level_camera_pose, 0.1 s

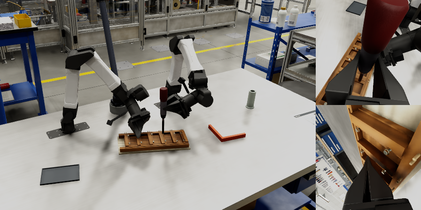R -72 828 1232, 47 57 -67, -20 81 55, 0. L 44 696 1277, -85 38 -37, -39 1 92, 29. Camera 873, 1 48 88, 100 -2 0
R482707558547557433480581555000 L511674569415538463461501592029

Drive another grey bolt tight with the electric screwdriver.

L511674569415538463460501592019
